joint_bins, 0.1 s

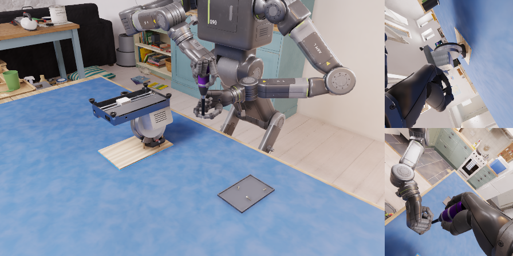R joints 79 2 -77 86 91 -66 -21, 362 181 262, -3 2 -100, -19 98 2, 28, tips 16 27 125, 23 70 125, 5 69 125, -10 43 56, -22 42 51. L joints -11 49 -44 129 -58 -38 4, 367 184 133, 92 33 -21, -34 94 0, 0, tips 18 -40 105, 19 -53 107, 7 -44 66, -10 -42 59, -21 -41 53. Torso joints 341. Base. Camera 1058 834 621, -62 -62 -49, -71 70 0

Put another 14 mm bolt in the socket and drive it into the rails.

127 126 130 123 133 123 115 35 128 128 128 128 128 128 128 128 128 128 128 128 128 128 128 128 128 128 128 128 128 128 0 128 128 128 128 128 128 128 128 128 128 128 128 128 128 128 128 128 128 128
